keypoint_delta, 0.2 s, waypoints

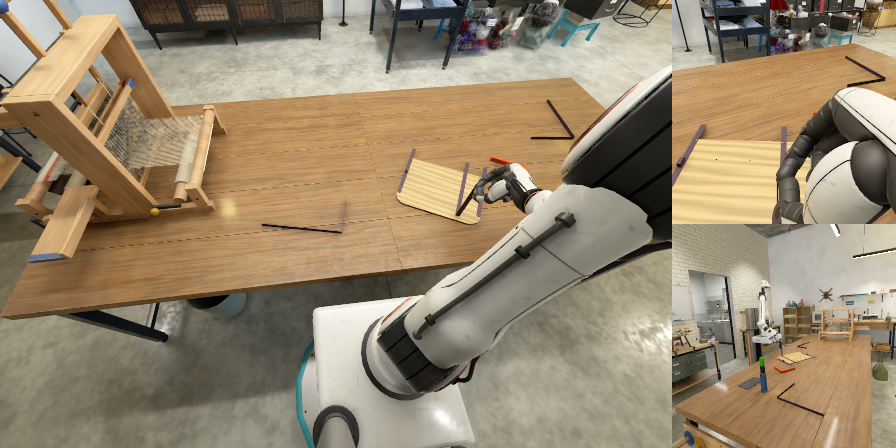R 429 631 524, -39 82 41, 61 -10 79, 0, tips 20 61 153, 27 71 154, 9 63 91, -14 61 81, -30 59 74. Base. Camera 789, 0 85 53, 100 0 0

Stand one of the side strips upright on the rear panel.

R499503500497500496503499503t503486501i498516502m500499514r500498507l500498507 B500500500
